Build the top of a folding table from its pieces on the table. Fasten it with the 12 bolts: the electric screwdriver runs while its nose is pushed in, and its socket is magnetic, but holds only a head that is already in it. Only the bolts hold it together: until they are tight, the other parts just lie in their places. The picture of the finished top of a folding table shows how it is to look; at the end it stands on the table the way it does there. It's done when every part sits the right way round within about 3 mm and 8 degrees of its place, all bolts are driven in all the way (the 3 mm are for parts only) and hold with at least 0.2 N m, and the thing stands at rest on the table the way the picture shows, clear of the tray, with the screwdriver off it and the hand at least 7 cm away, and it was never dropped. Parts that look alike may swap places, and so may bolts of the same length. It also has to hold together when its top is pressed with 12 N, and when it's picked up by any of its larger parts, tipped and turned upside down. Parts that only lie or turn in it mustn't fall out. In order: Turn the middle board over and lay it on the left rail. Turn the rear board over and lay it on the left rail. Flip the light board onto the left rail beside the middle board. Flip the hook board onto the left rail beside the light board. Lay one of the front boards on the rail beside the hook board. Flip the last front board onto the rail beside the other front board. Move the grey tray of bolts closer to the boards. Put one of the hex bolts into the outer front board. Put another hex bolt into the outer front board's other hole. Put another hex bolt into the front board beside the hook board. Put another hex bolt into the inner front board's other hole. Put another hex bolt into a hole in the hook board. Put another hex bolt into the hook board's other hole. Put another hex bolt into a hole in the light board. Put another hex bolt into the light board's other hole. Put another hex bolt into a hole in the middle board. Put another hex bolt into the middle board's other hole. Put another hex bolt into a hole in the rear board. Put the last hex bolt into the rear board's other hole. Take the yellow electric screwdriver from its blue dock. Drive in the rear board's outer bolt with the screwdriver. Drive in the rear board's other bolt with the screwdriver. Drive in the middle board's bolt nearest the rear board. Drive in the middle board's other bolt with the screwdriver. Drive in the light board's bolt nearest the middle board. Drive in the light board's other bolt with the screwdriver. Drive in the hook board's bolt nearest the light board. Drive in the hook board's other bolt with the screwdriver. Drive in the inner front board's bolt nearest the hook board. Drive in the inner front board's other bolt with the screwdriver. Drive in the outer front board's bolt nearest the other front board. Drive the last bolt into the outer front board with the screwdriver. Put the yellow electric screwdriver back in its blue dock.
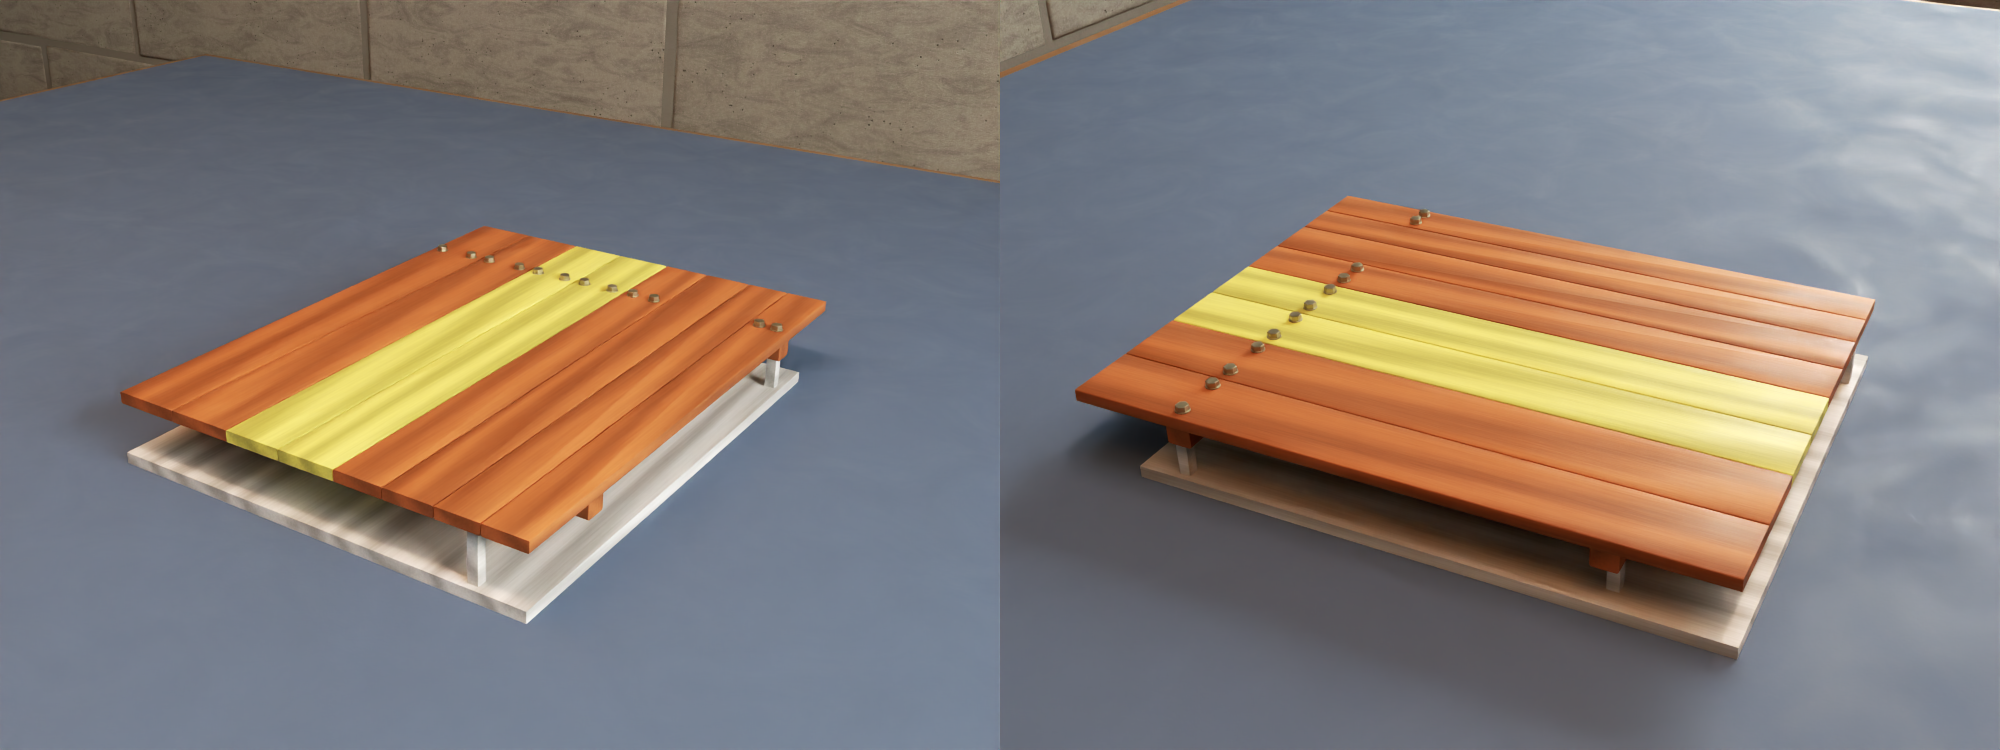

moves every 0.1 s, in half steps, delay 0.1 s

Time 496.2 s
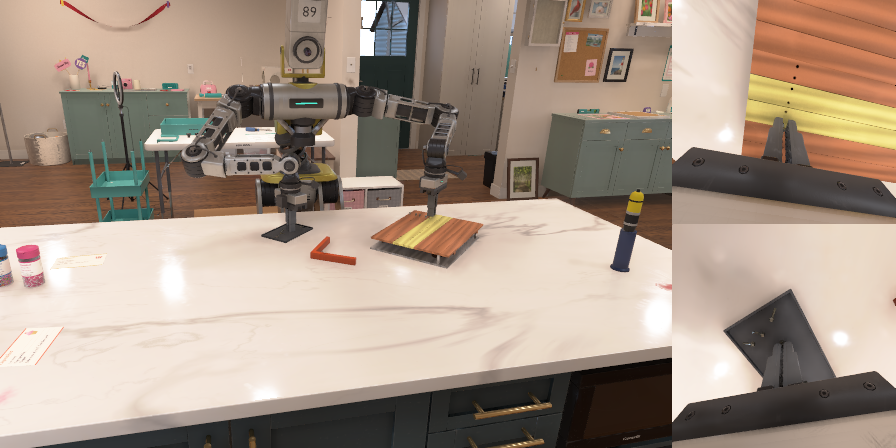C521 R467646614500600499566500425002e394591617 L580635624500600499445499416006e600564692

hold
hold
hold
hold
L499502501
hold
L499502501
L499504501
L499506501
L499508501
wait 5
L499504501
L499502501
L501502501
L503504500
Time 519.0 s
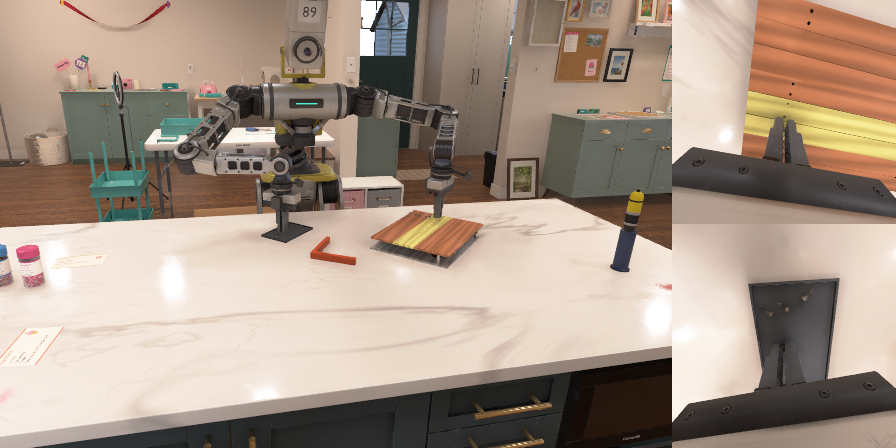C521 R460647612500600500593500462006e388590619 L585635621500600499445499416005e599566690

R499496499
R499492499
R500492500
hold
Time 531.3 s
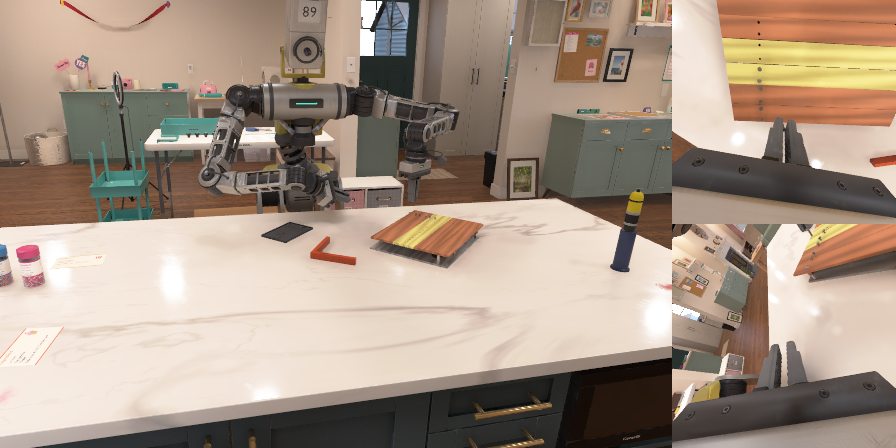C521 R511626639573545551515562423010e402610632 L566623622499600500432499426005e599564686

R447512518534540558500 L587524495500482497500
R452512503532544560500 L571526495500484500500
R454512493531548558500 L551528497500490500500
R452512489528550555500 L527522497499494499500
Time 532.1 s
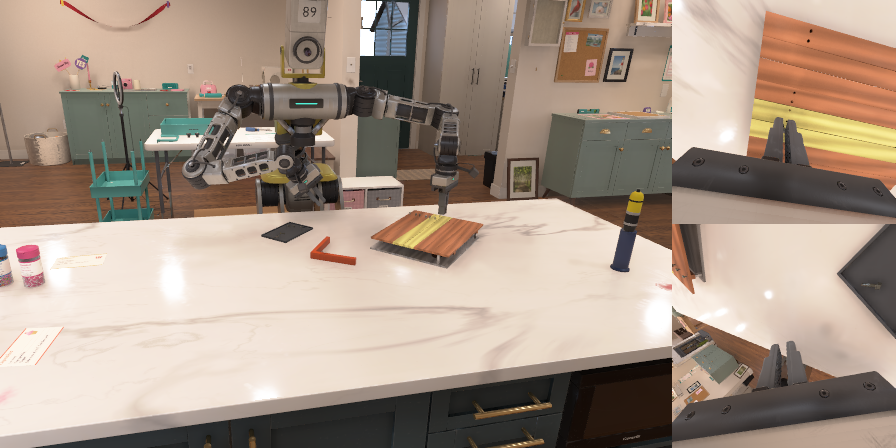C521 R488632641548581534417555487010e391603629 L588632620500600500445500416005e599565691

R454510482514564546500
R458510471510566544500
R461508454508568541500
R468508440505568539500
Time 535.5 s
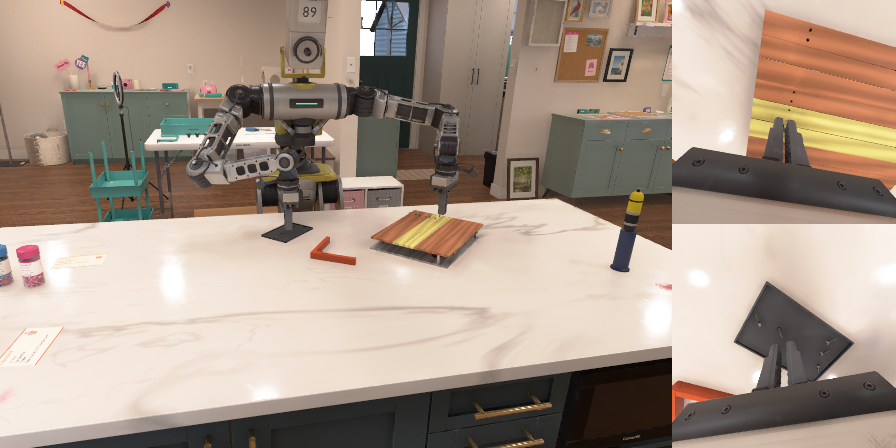C521 R465643608500600500475500597010e396602625 L588632620500600500445500416005e599565690

R488510495500506500500 L497504494
R493512498500504500500 L499504496
R497512500 L499504499
R500512500 L500504500
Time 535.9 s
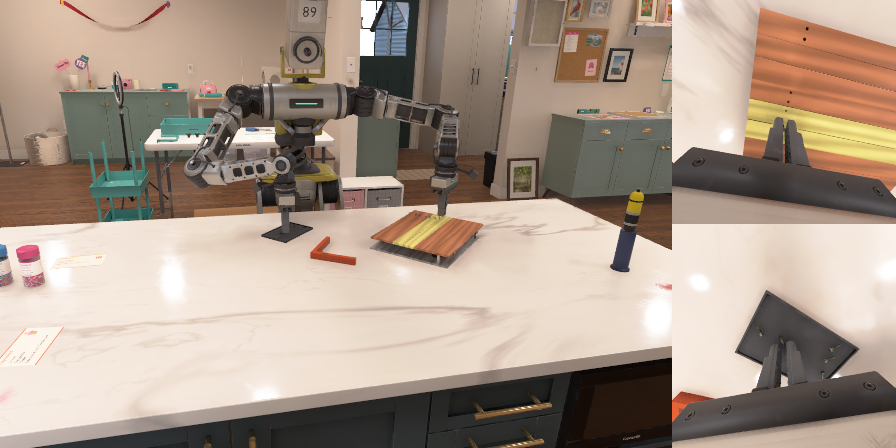C521 R463645607500600500479500598010e394602626 L588633619500600500445500416005e599565689

R500510497 L500504500
R501506499 L500506500
L500506500
R500502500 L500506500
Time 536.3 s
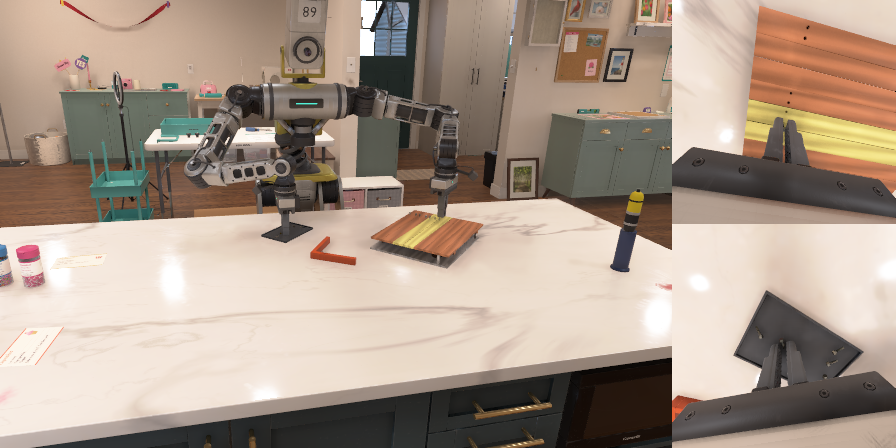C521 R463647607500600500479500598010e394603627 L588634619500600500445500416005e599566689

L499504499
R500502500501500499503 L499504499
R500502500501502499503 L499506499
R500502500500502500495
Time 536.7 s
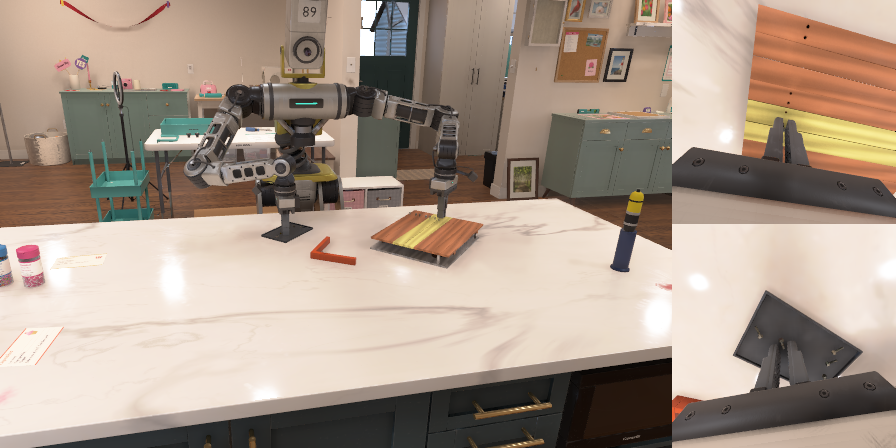C521 R463647607500600501479499598012e394603627 L588634619500600500445500416005e599566689

hold
hold
R500502500500500500495
hold
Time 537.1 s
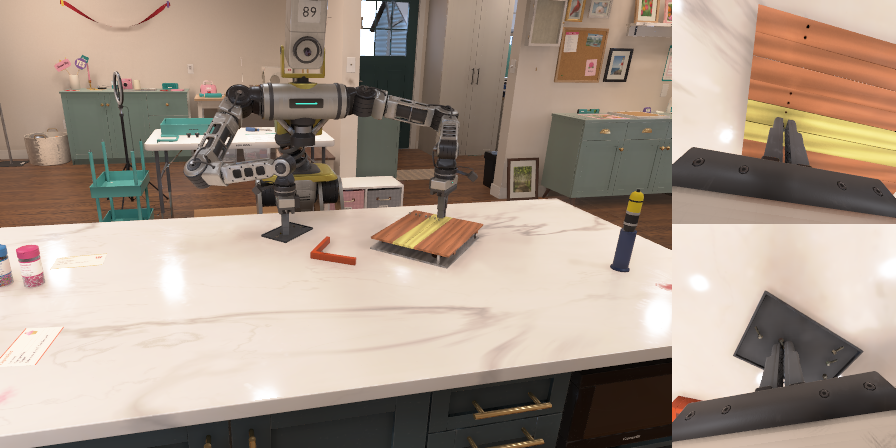C521 R463647607500600500479500598001e394603627 L588634619500600500445500416005e599566689

hold
hold
hold
hold
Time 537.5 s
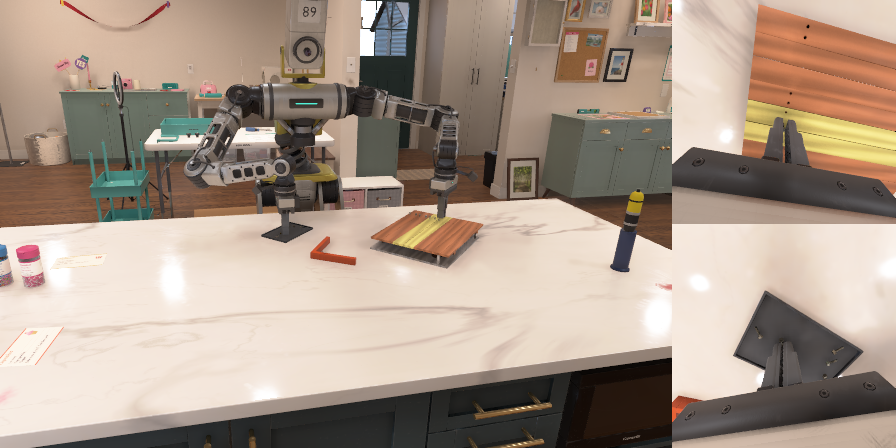C521 R463647607500600500479500598002e394603627 L588634619500600500445500416005e599566689

hold
hold
hold
hold
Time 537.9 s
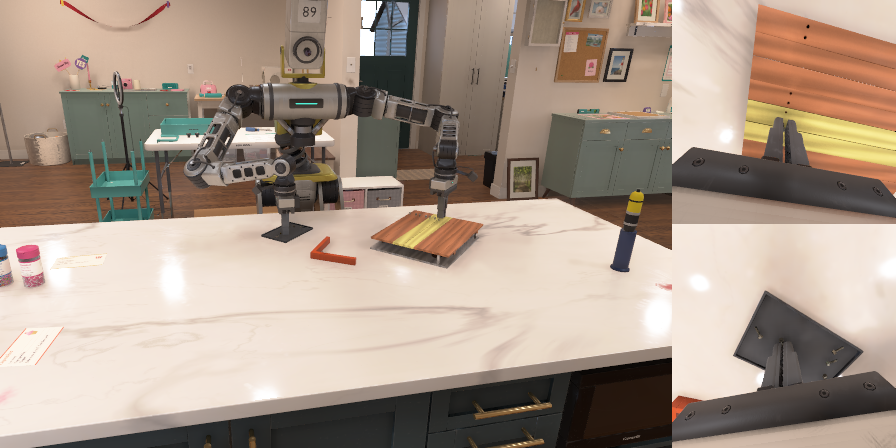C521 R463647607500600500479500598002e394603627 L588634619500600500445500416005e599566689

hold
hold
hold
hold
L500502500
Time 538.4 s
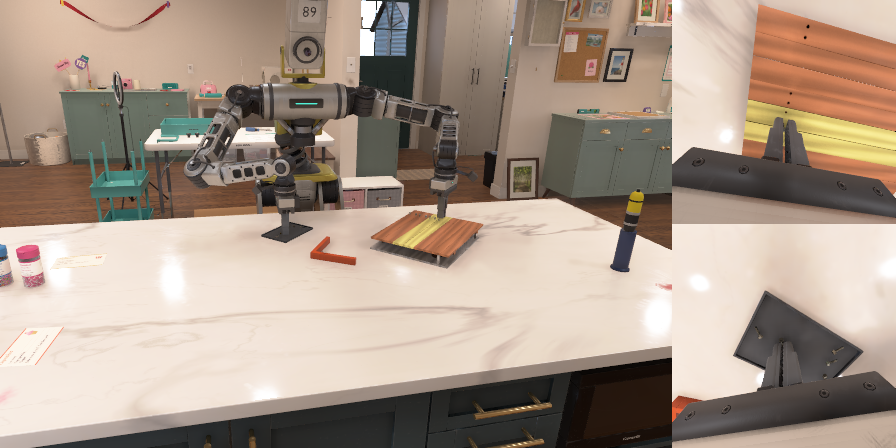C521 R463647607500600500479500598002e394603627 L588634619500600500445500416005e599566689

L500500500
hold
hold
L497504500
hold
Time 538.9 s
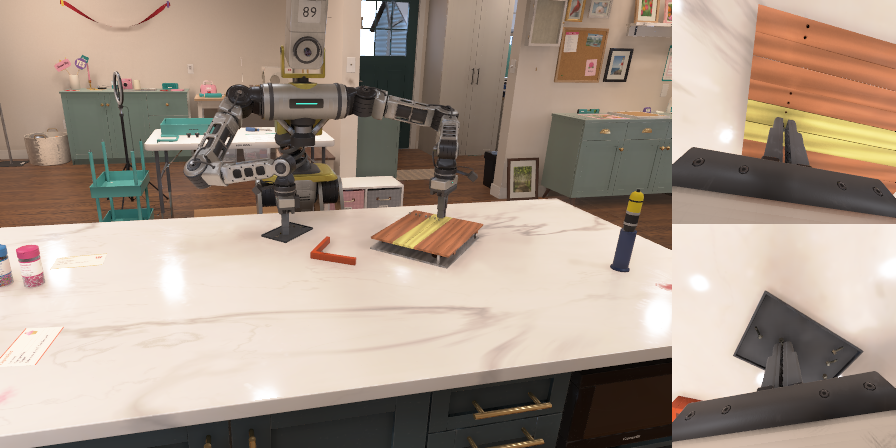C521 R463647607500600500479500598002e394603627 L588634619500600500445500416005e599566689

hold
hold
hold
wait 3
L499500501
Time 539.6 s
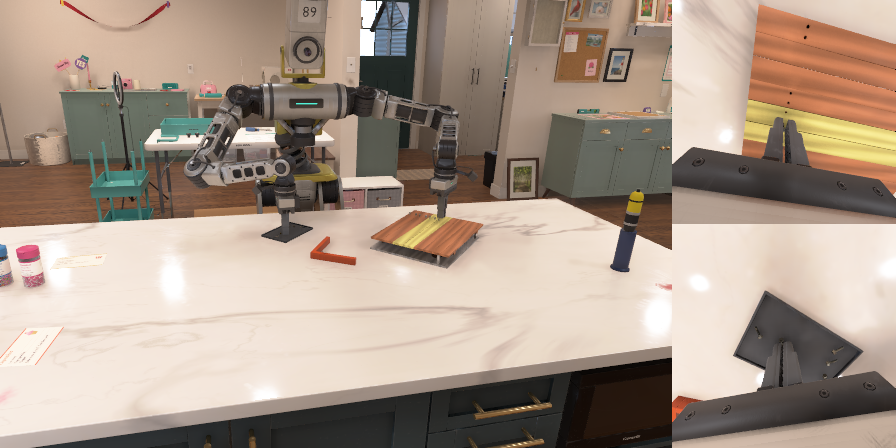C521 R463647607500600500479500598002e394603627 L588634619501600500445500416005e599566689

hold
hold
L499502499
L499504499
L500506500
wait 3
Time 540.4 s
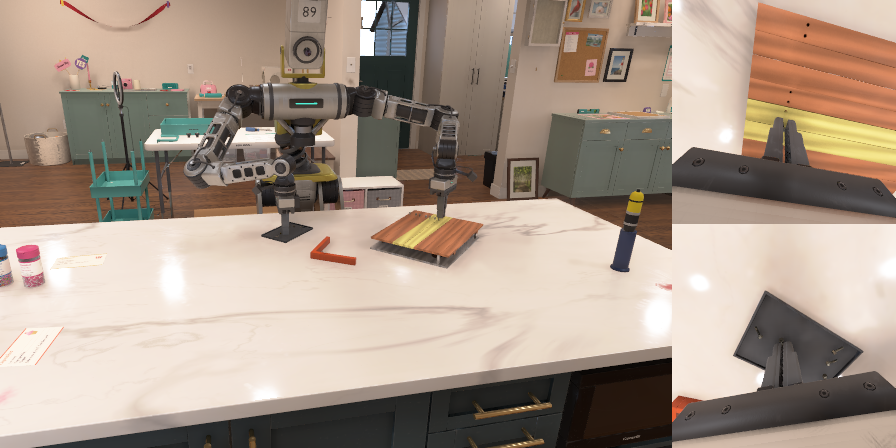C521 R463647607500600500479500598002e394603627 L587634619500600500445500416005e599566689

hold
L500504500
L500502500
L501502499
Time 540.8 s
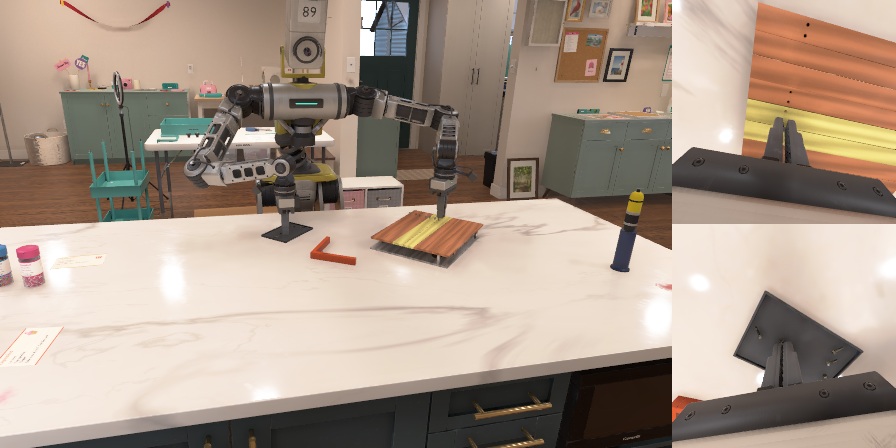C521 R463647607500600500479500598002e394603627 L587634619500600500445500416005e599566689

hold
L503502497
L500504497
L500506497
hold
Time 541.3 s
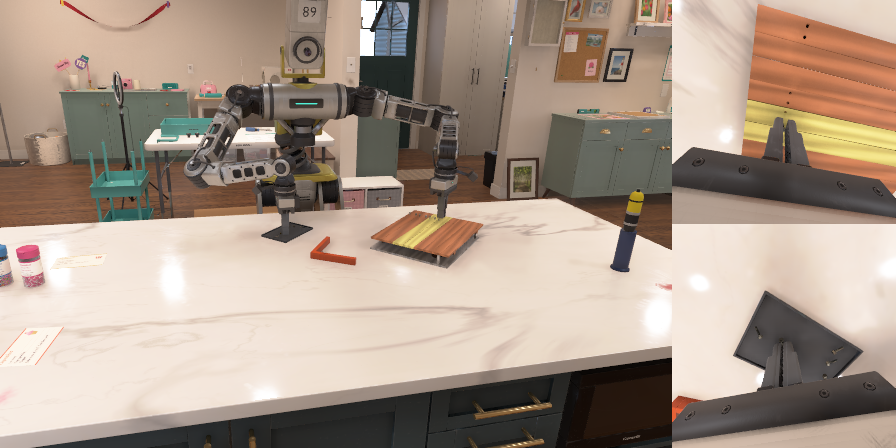C521 R463647607500600500479500598002e394603627 L587634619500600500445500416005e599566689

L500506500
hold
hold
hold
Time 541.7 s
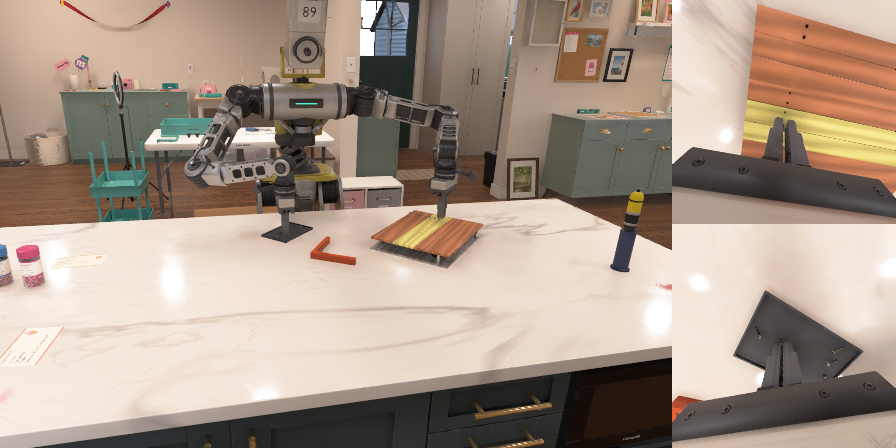C521 R463647607500600500479500598002e394603627 L587634619500600500445500416005e599566689

L500504500
L500500500
L501494501
L503488503
L504488504
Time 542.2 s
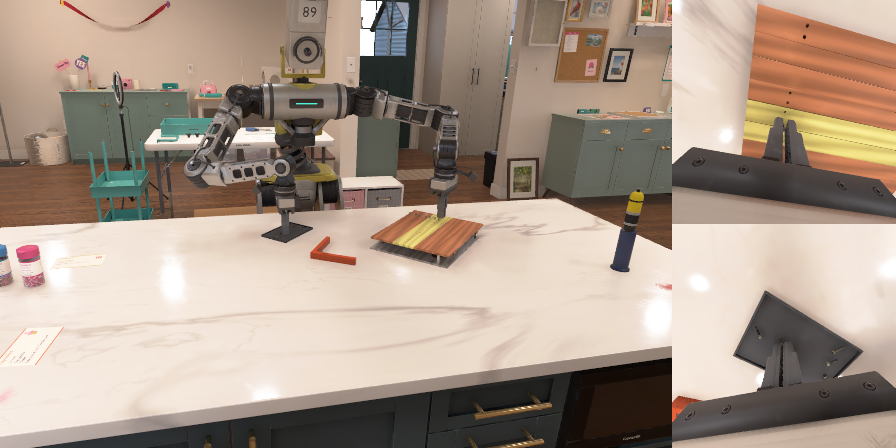C521 R463647607500600500479500598002e394603627 L588634619500600500445500416005e599565689

L505492506
hold
hold
hold
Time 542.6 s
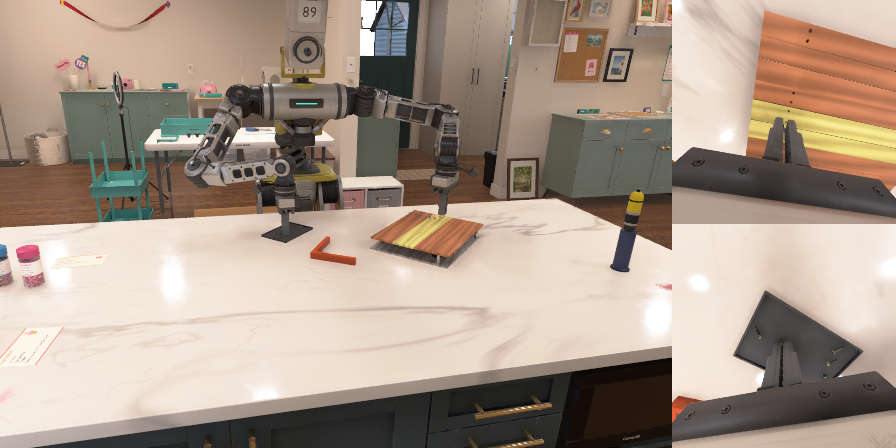C521 R463647607500600500479500598002e394603627 L588632620500600500445500416005e599565690

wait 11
L497502497
L496504496
L496506496
L497504497
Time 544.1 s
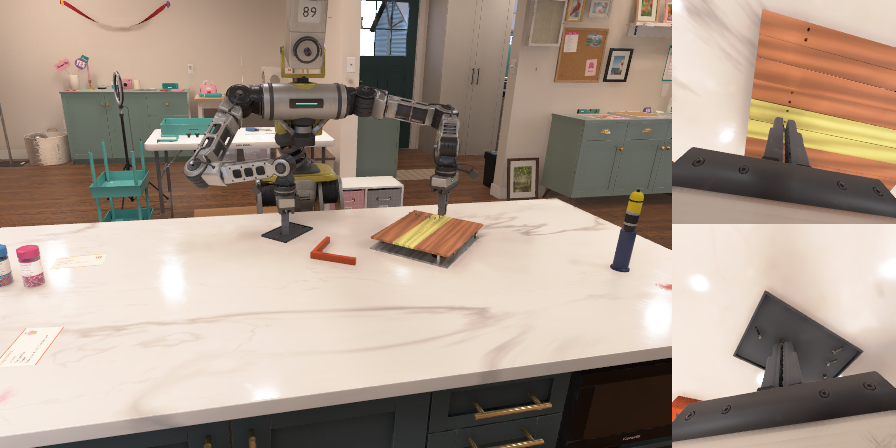C521 R463647607500600500479500598002e394603627 L588632619500600500445500416005e599565690

L499504499
hold
L500504500
L499504499
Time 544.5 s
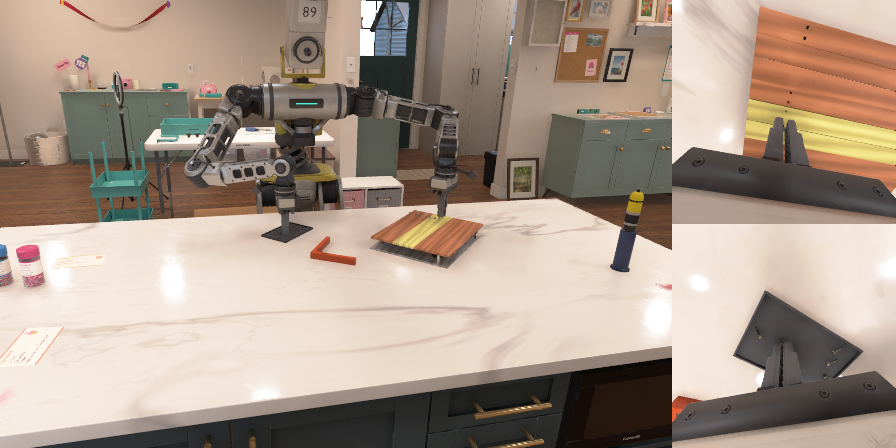C521 R463647607500600500479500598002e394603627 L588633619500600500445500416005e599566689

L499506499
L500506500
L500508500
L500508500
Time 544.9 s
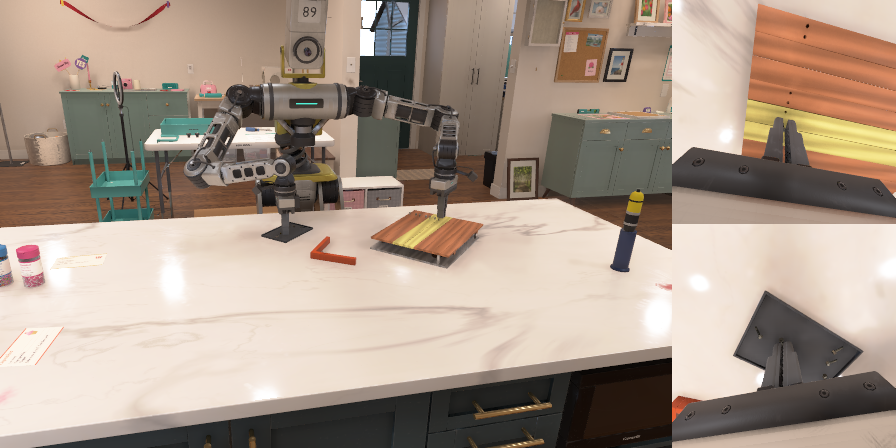C521 R463647607500600500479500598002e394603627 L587634619500600500445500416005e599566689

L500510500
hold
hold
hold
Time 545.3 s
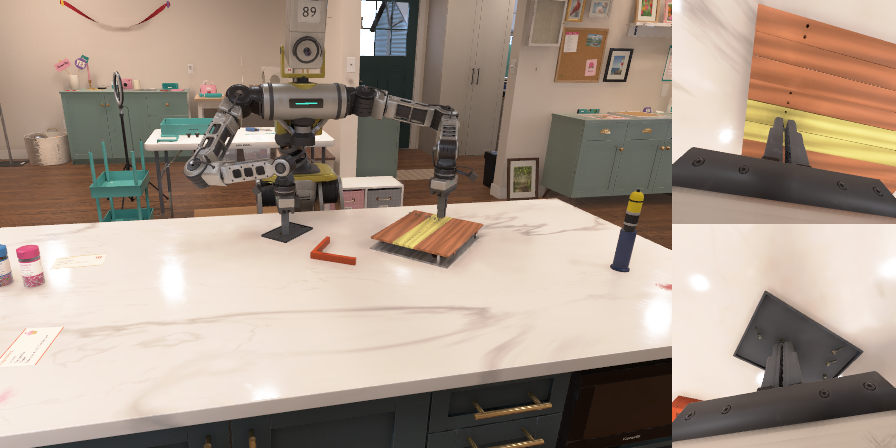C521 R463647607500600500479500598002e394603627 L587634619500600500445500416005e599566689

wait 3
L500506500
L500502500
L499502501
hold
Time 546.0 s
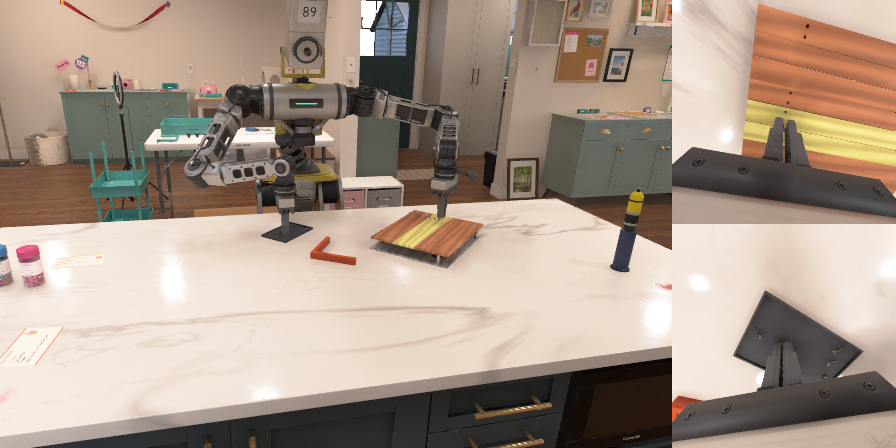C521 R463647607500600500479500598002e394603627 L587634619500600500445500416005e599566689

L499504501
L500506500
hold
hold
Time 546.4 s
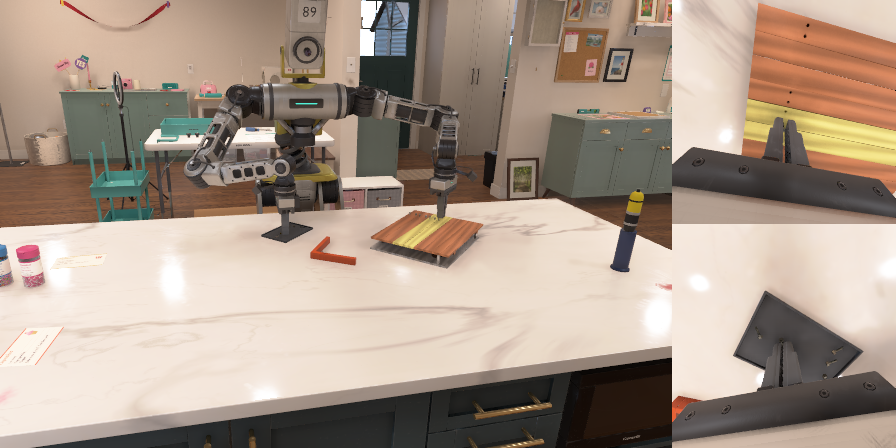C521 R463647607500600500479500598002e394603627 L587634619500600500445500416005e599566689

hold
hold
hold
L501504501
L501502501
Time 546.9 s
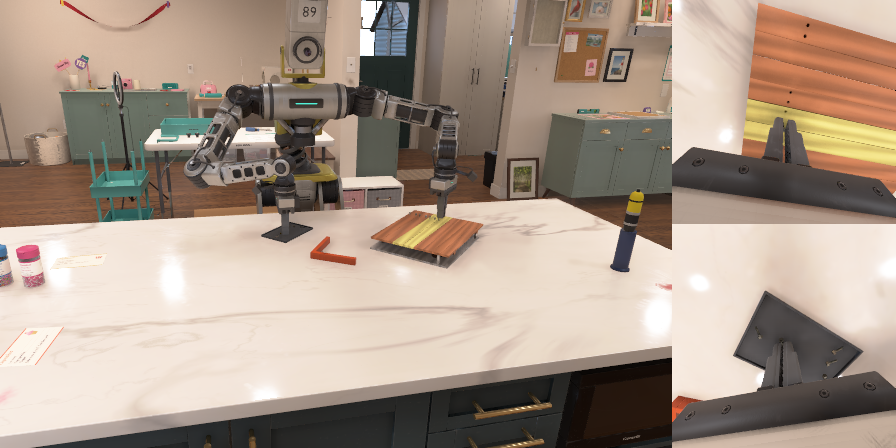C521 R463647607500600500479500598002e394603627 L587634619500600500445500416005e599566689

hold
hold
L499504501
L500506500
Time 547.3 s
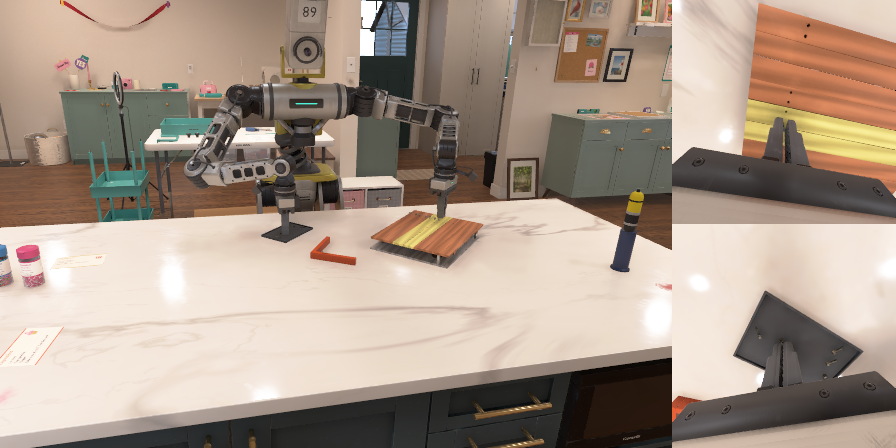C521 R463647607500600500479500598002e394603627 L587634619500600500445500416005e599566689

hold
hold
hold
hold
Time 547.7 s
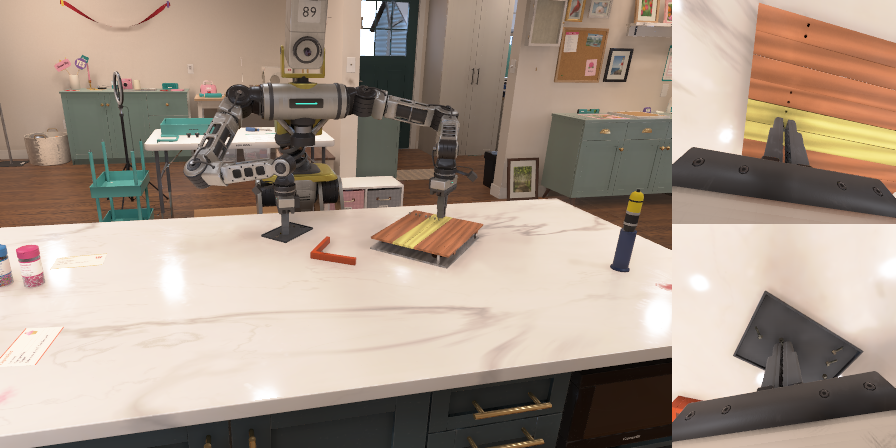C521 R463647607500600500479500598002e394603627 L587634619500600500445500416005e599566689

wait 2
L500502500
hold
L497502500
hold
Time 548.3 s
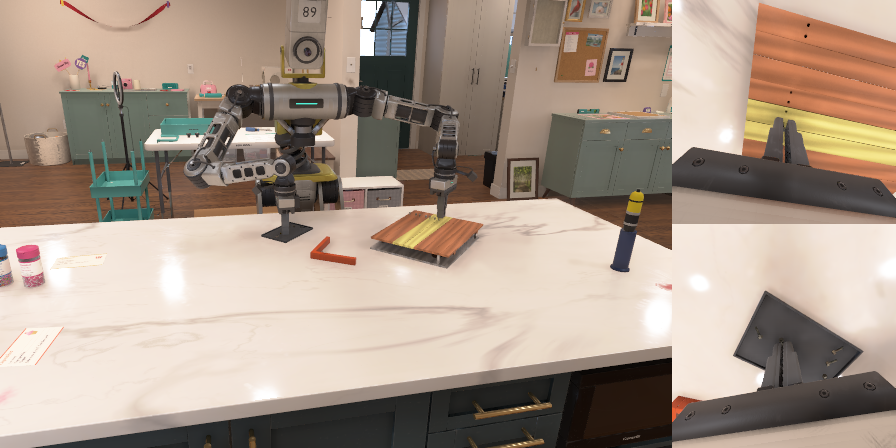C521 R463647607500600500479500598002e394603627 L587634619500600500445500416005e599566689

L499506499
hold
hold
hold
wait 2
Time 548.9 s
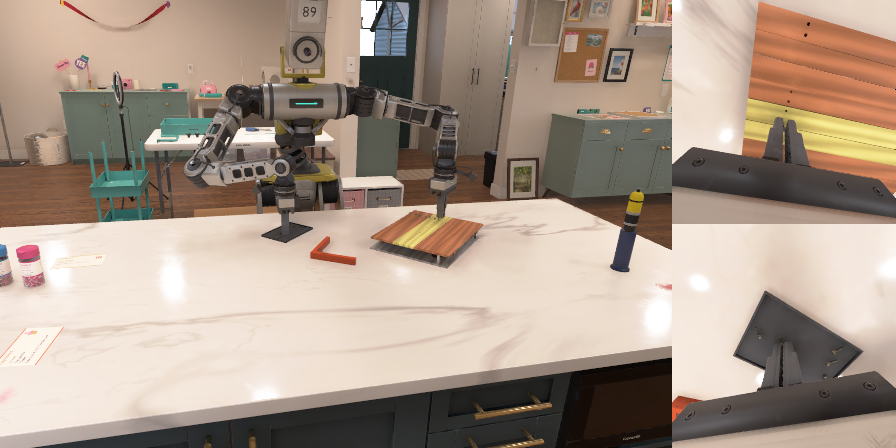C521 R463647607500600500479500598002e394603627 L587634619500600500445500416005e599566689

hold
L499504499
L500502500
hold
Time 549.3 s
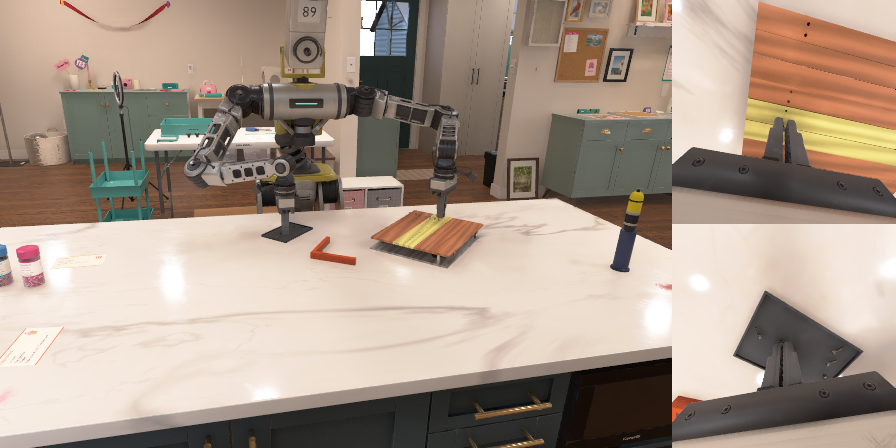C521 R463647607500600500479500598002e394603627 L587634619500600500445500416005e599566689

hold
hold
hold
hold
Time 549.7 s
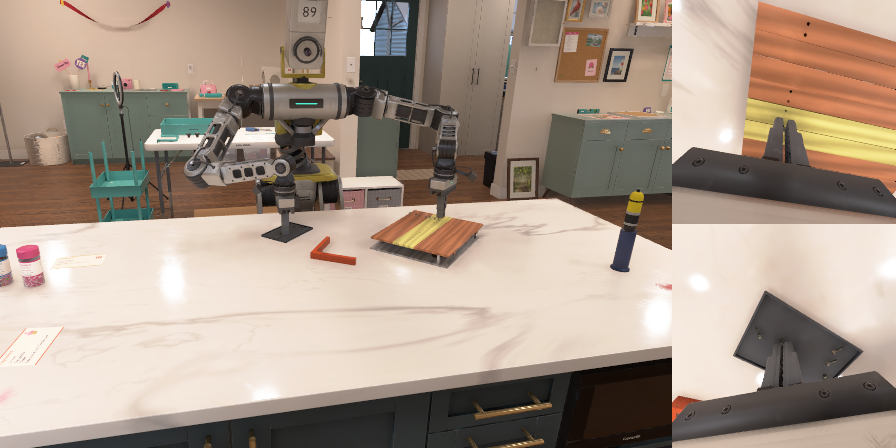C521 R463647607500600500479500598002e394603627 L587634619500600500445500416005e599566689

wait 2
L499502501
L500502500
L503502500
L503502497
hold
